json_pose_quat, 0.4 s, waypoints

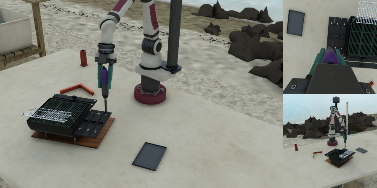R 372 46 228, 22 11 -97, 43 -90 0, 29. Camera 1178 902 839, -68 -55 -49, -64 77 1
{"arm": {"position": [0.372, 0.046, 0.228], "rotation": [0.027, -0.968, -0.218, -0.121], "gripper": 0.029}}

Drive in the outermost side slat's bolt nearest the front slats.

{"arm": {"position": [0.372, 0.045, 0.226], "gripper": 0.000}}
